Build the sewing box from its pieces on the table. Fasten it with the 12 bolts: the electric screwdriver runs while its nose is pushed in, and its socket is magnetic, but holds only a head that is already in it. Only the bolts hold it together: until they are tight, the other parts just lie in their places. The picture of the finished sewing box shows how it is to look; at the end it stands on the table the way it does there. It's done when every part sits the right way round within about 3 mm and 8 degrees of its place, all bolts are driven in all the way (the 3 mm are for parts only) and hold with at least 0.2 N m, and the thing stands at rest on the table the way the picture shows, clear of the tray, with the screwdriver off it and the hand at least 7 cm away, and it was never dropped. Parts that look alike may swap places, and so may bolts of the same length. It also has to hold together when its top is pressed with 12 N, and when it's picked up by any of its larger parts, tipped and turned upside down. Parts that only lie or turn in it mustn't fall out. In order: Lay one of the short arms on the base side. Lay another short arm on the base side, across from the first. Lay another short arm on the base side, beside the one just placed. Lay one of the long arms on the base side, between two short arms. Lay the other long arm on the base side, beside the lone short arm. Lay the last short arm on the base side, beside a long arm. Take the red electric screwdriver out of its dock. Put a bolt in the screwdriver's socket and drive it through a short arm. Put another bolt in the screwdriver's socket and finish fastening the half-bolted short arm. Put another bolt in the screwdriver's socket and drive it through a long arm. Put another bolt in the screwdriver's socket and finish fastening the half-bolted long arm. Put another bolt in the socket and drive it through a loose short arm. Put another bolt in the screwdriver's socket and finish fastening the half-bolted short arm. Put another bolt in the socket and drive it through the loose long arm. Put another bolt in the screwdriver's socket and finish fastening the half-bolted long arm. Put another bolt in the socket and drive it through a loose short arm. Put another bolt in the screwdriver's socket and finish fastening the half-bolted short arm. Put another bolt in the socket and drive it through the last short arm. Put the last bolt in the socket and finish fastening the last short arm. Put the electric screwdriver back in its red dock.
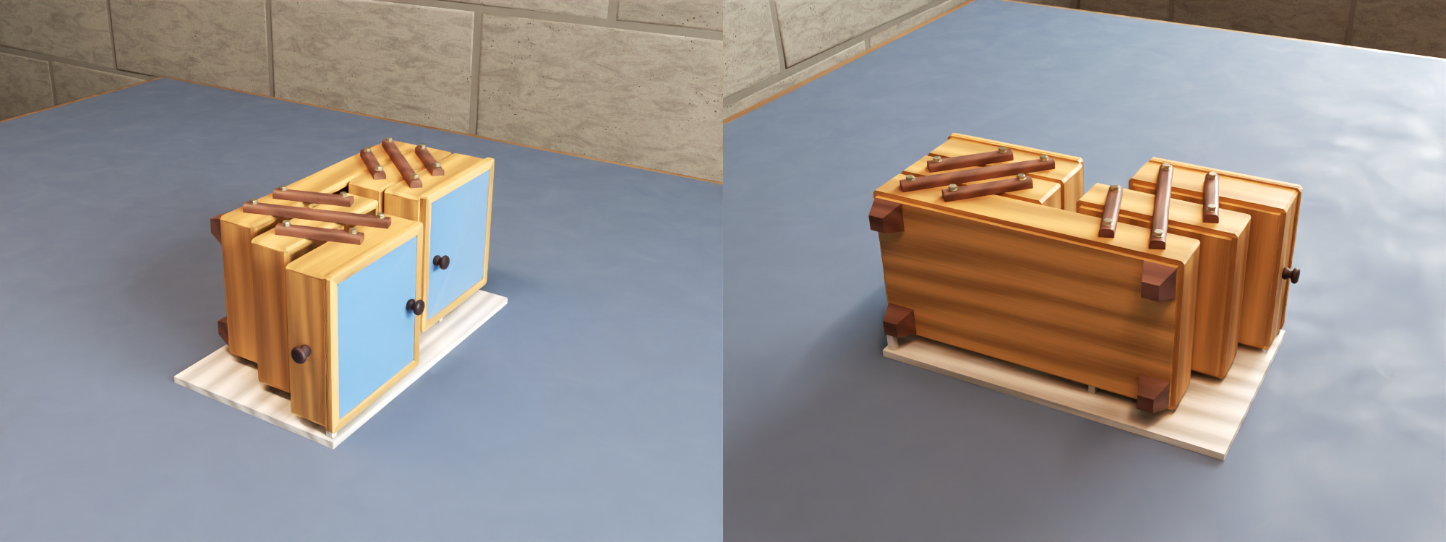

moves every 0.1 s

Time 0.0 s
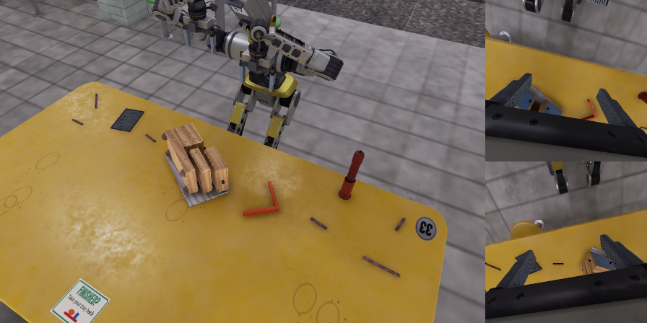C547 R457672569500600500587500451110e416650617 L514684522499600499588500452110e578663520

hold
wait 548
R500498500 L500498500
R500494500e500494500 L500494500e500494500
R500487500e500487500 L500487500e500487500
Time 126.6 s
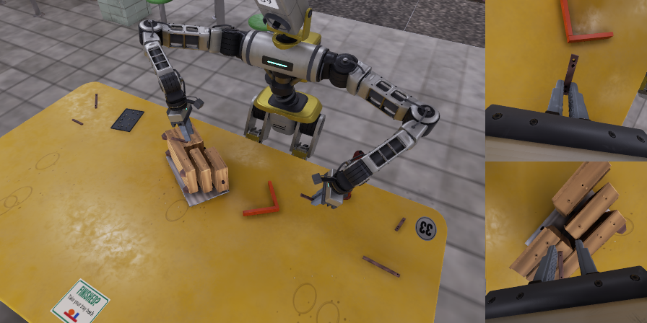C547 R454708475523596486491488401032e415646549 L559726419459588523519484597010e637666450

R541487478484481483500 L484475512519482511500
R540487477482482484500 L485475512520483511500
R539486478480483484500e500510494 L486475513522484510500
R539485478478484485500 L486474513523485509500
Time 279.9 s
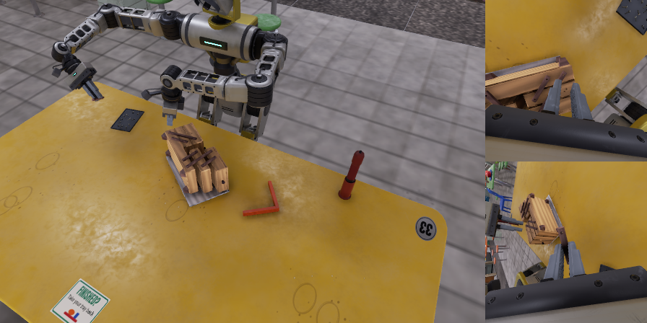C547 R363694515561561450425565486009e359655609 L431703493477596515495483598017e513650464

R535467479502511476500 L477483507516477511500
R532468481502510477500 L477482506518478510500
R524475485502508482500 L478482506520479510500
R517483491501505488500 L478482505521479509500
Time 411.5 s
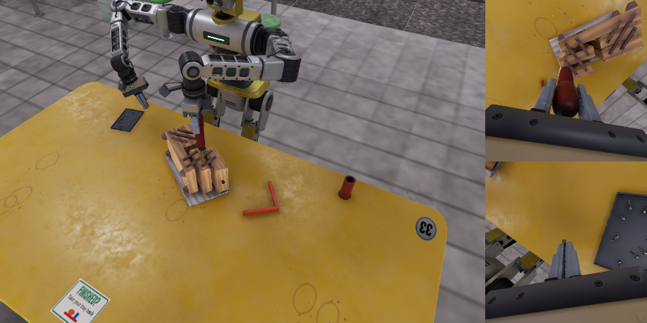C547 R393735553540589478409535478002e366657632 L465675451500600499514501599035e532635474

R525485479480483485500
R525485479479483486500 L500507500
R525484480478484487500
R525484481477485487500 L499507500
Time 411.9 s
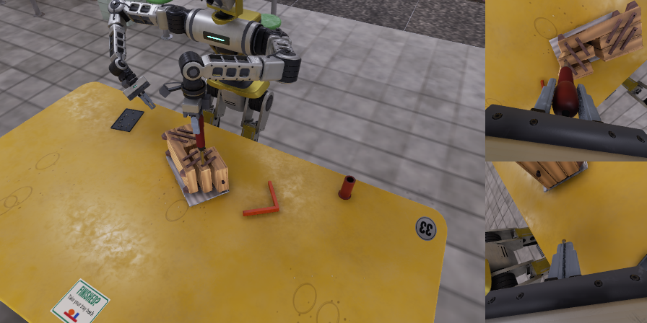C547 R404728545563570465426540446002e364657628 L465675451499600499514501599035e532636474

R525483481476487488500
R525483481475488488500 L499507500
R523483480474489489500
R522483480473491489500 L500507500
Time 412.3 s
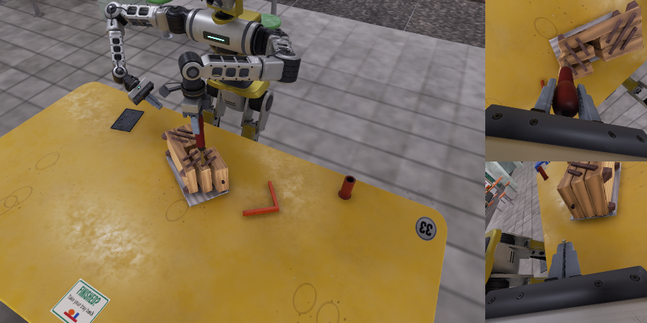C547 R414721536579543457443526422002e362659622 L465676451500600499514501599035e532636474

R521483481473493490500
R520483483475495490500
R517485485478496492500
R512489489484497494500 L499507500
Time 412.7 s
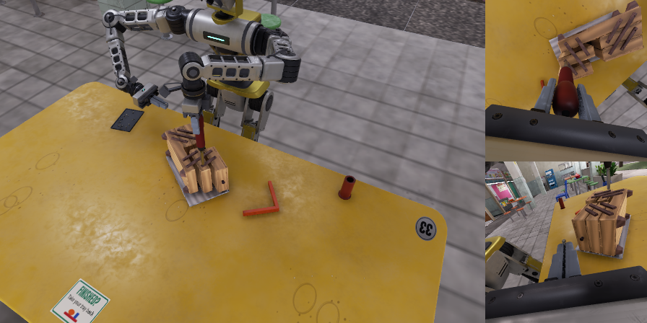C547 R422715530587516453452504413002e360664614 L465676451500600499514501599035e532636474

R507494493490498497500
hold
R500499499499500499500
hold
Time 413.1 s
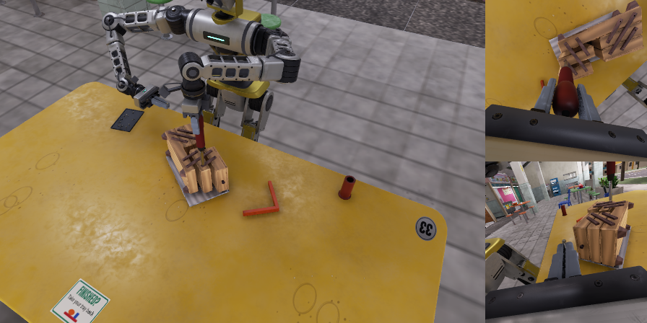C547 R423713529588511453453500412002e360665611 L465676451500600499514501599035e532636474

R500500500500500500500 L500507499
R500501500
hold
L499507500
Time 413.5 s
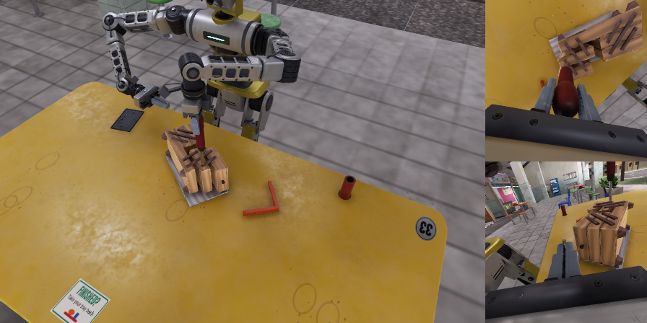C547 R423713529588511453453500412002e360665611 L465676451500600499514501599035e532636474

hold
L500507500
L500507500
hold
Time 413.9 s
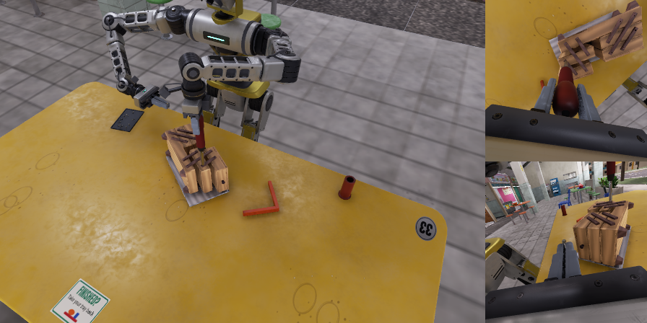C547 R423713529588511453453500412002e360665611 L465676451500600499514501599035e532636474

L499507500
hold
L499507500
hold
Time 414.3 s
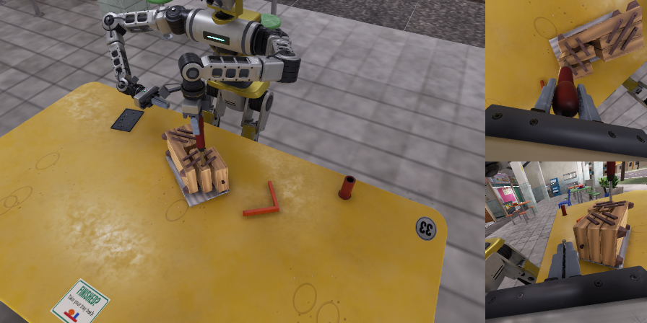C547 R423713529588511453453500412002e360665611 L465676451500600499514501599035e532636474

hold
hold
hold
hold
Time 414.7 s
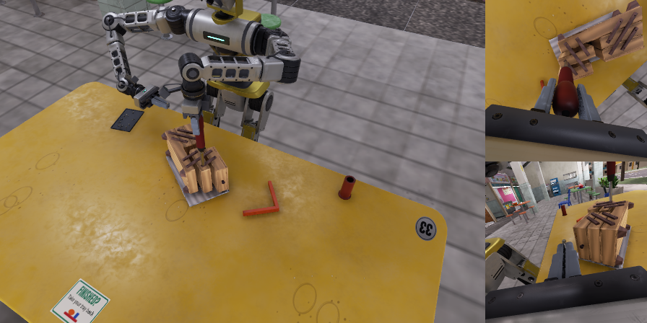C547 R423713529588511453453500412002e360665611 L465676451500600499514501599035e532636474

hold
hold
hold
hold
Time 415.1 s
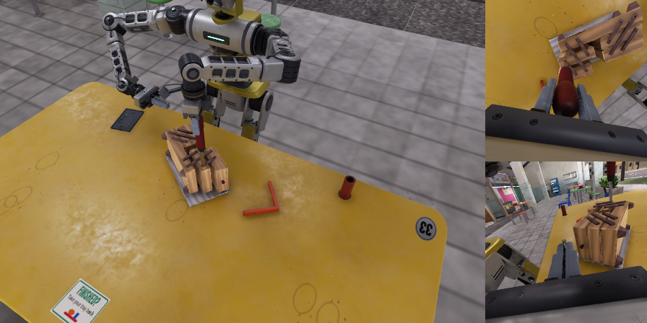C547 R423713529588511453453500412002e360665611 L465676451500600499513501599035e532636474

L499506500
hold
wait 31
L499505500
L499503499
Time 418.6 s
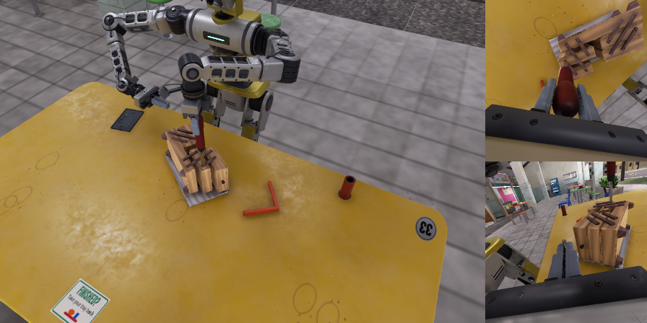C547 R423713529588511453453500412002e360665611 L465676451500600499514501599035e532636474

L499500500
L500497500
L500494500
L500490501
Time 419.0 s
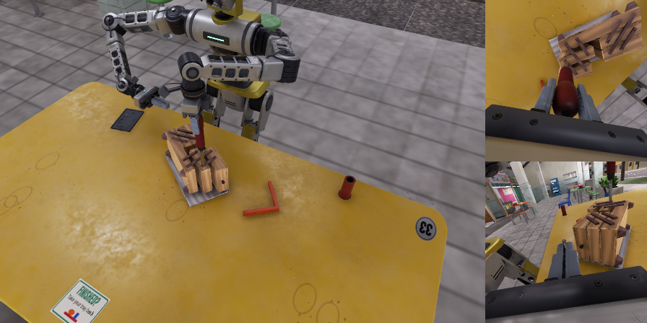C547 R423714529588511453453500412002e360666611 L465675450500600500514500599035e531636474

L498483504
L495482509e496488503
L490483518
L486486528
